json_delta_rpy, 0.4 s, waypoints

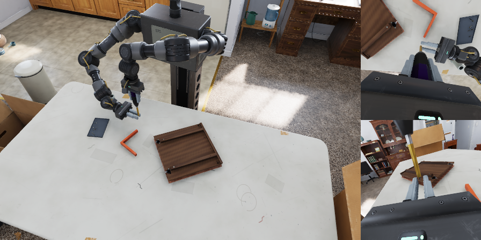R 471 -35 128, 0 100 -3, 100 0 0, 14. L 471 -27 273, 0 0 -100, 0 -100 0, 33. Base. Camera 1174 589 1166, -58 -28 -76, -45 89 1

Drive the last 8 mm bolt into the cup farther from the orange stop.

{"right": {"position": {"x": 36.9, "y": -80.3, "z": -23.1}, "rotation": {"roll": -22.9, "pitch": -11.5, "yaw": 5.9}, "grip": 0.09}, "left": {"position": {"x": 39.7, "y": 26.5, "z": -0.4}, "grip": 0.00}}
